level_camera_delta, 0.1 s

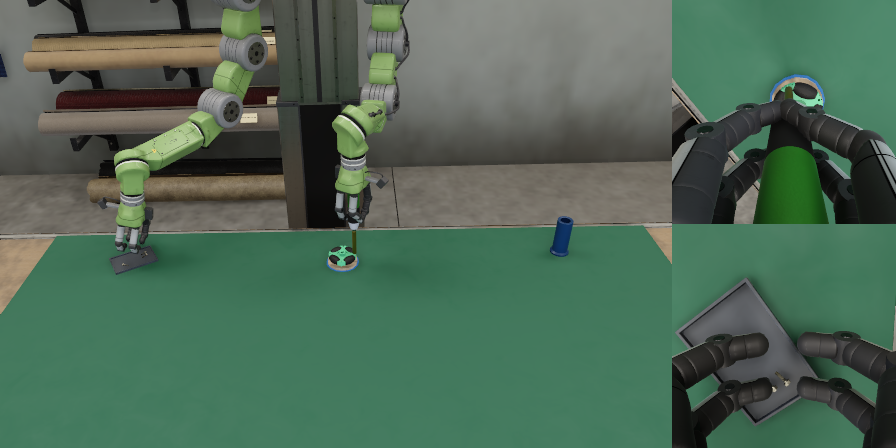R -588 936 1331, -21 98 1, 7 0 100, 18, tips 18 -17 131, 18 17 130, -18 17 131, -18 -17 131. L 17 822 1271, 0 100 3, -52 2 -85, 0, tips 21 3 143, 18 -5 145, -18 -2 143, -18 7 144. Base. Camera 963, -2 55 83, 100 3 0

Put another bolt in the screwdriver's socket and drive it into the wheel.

R500500500500500500499t500500500i500500500m500500500r500499500 L501505502501500500500t498475481i500543464m500537468r500459467 B500500500
